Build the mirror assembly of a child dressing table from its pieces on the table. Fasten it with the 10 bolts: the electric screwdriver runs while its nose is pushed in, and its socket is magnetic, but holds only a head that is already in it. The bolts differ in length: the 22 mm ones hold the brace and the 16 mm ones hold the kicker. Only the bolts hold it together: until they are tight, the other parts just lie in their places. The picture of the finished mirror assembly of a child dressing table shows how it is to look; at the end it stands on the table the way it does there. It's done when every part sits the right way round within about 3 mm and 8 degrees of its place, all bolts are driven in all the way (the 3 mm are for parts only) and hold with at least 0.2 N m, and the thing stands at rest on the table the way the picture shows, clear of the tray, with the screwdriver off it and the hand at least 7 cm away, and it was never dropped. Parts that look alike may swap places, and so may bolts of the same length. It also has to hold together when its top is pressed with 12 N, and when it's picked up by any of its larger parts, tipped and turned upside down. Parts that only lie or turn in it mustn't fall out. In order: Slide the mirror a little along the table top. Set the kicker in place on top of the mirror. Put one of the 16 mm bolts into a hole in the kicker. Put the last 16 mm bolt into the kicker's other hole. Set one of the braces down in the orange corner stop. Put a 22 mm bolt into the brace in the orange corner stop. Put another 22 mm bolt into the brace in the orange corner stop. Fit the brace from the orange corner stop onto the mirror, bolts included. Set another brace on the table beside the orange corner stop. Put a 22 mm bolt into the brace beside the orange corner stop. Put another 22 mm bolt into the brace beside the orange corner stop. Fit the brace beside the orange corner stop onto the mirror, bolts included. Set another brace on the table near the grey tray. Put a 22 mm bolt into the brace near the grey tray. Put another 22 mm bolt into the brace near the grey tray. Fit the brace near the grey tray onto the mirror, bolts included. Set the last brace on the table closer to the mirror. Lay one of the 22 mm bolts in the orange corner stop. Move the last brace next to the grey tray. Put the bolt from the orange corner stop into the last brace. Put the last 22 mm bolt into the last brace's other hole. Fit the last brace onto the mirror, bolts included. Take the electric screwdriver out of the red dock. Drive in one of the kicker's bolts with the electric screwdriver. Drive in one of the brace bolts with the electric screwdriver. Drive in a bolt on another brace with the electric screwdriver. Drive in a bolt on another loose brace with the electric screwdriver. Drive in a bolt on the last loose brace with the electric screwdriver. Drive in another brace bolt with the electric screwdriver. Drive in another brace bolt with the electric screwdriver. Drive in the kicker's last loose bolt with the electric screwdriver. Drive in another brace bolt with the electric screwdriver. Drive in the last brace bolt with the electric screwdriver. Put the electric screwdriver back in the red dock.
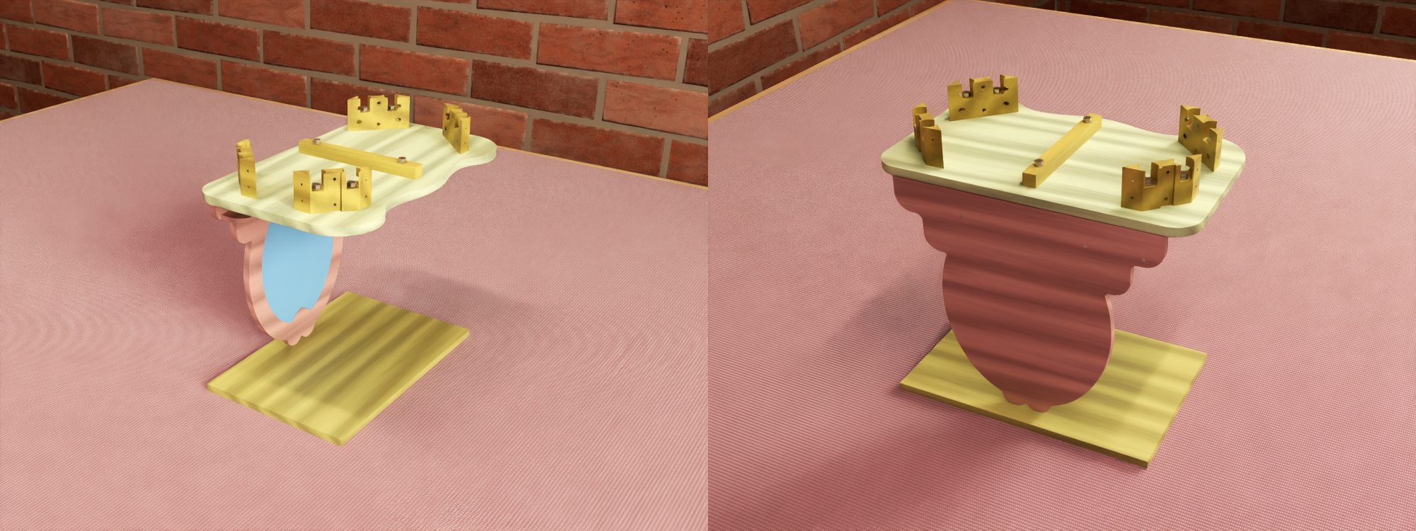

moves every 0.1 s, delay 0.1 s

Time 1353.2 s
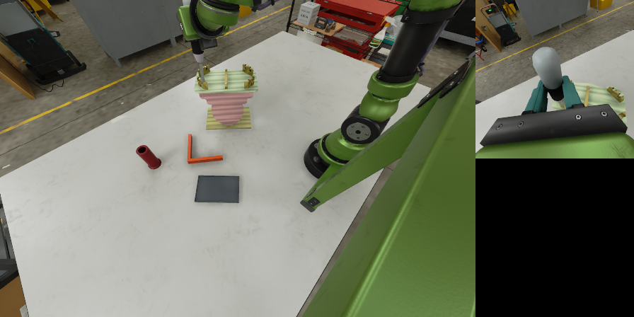C559 R470551378461549578590502544032e568506335

hold
hold
hold
hold
hold
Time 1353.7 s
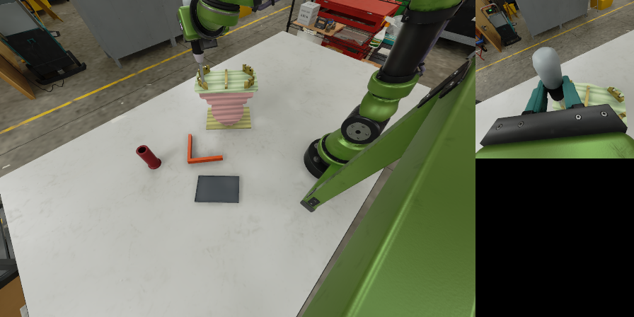C559 R470551378461549578590502544032e568506335

hold
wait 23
R503505503499501498500
R504502507495501502500
R507499511492501505500
R509500512491501508500
